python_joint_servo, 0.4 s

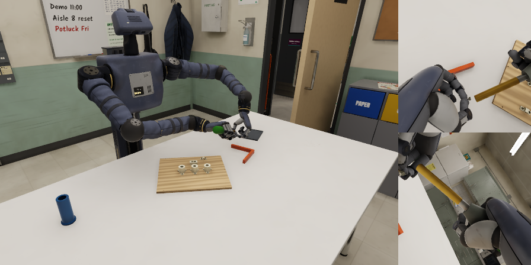R joints 61 -1 -98 88 -26 -70 70, 564 183 134, 79 2 -61, 49 58 66, 0, tips 37 65 102, 19 34 73, 6 33 73, -9 29 70, -21 28 68. L joints 57 75 -74 100 102 -46 39, 486 302 95, -27 -65 -71, -91 -8 41, 0, tips 18 -41 106, 19 -53 108, 7 -44 67, -10 -41 59, -21 -40 54. Torso joints 661. Camera 1186 -616 624, -66 63 -41, 69 73 0
right.servo_j([1.070, -0.015, -1.702, 1.528, -0.450, -1.225, 1.214])
right.gripper.move(0.000)
right.move_thumb(0.037, 0.065, 0.102)
right.move_index(0.019, 0.034, 0.073)
right.move_middle(0.006, 0.033, 0.073)
right.move_ring(-0.009, 0.029, 0.070)
right.move_little(-0.021, 0.028, 0.068)
left.servo_j([0.987, 1.315, -1.285, 1.748, 1.775, -0.810, 0.679])
left.gripper.move(0.000)
left.move_thumb(0.018, -0.041, 0.106)
left.move_index(0.019, -0.053, 0.108)
left.move_middle(0.007, -0.044, 0.067)
left.move_ring(-0.010, -0.041, 0.059)
left.move_little(-0.021, -0.040, 0.054)
torso.move(0.661)

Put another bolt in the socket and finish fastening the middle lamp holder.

right.servo_j([1.072, -0.015, -1.699, 1.533, -0.442, -1.227, 1.207])
right.move_thumb(0.035, 0.071, 0.098)
right.move_index(0.021, 0.044, 0.057)
right.move_middle(0.005, 0.042, 0.055)
right.move_ring(-0.011, 0.039, 0.047)
right.move_little(-0.022, 0.039, 0.047)
left.servo_j([0.987, 1.316, -1.285, 1.750, 1.774, -0.809, 0.681])
left.move_thumb(0.018, -0.043, 0.105)
left.move_index(0.019, -0.051, 0.107)
left.move_ring(-0.010, -0.041, 0.060)
